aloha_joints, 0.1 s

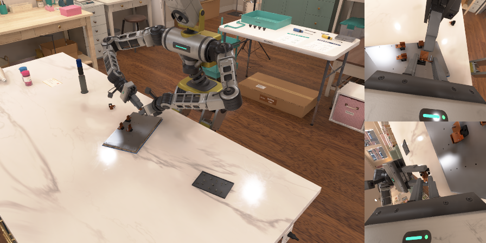R joints 69 55 -93 113 -55 33 26, 376 -44 889, -1 86 -51, -1 -51 -86, 15. L joints 70 44 -94 112 -76 30 -42, 377 -11 874, 0 -82 -58, -100 0 1, 35. Torso joints 382. Base. Camera 1246 1035 1683, -62 -56 -54, -67 74 0
[1.220, 0.774, -1.638, 1.948, -1.329, 0.532, -0.733, 0.32, 1.210, 0.966, -1.625, 1.972, -0.965, 0.571, 0.448, 0.14, 0.382, 0.000, 0.000, 0.000]

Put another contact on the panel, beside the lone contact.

[1.218, 0.774, -1.638, 1.948, -1.326, 0.531, -0.735, 0.26, 1.207, 0.948, -1.630, 1.962, -0.973, 0.560, 0.454, 0.10, 0.382, 0.000, 0.000, 0.000]
